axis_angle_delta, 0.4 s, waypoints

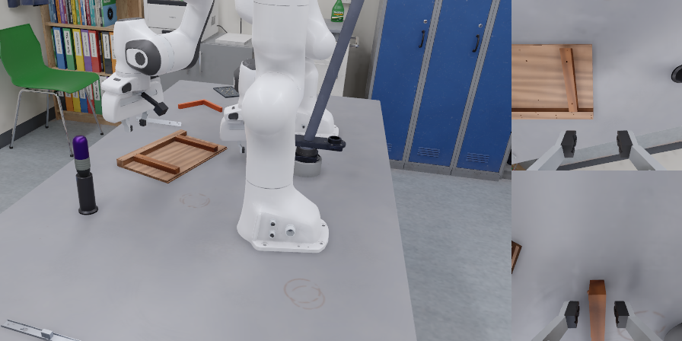R 184 -49 28, -1 -1 -100, -97 -26 1, 38. L 469 181 161, 1 -1 -100, 33 94 0, 45. Camera -71 1325 632, 15 -89 -44, -98 -19 5

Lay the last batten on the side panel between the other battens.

right position: 0.0 0.0 -1.0; rotation: 0.10 0.24 0.97 0.1
left position: 0.0 0.0 0.0; rotation: 0.64 0.51 0.57 0.1
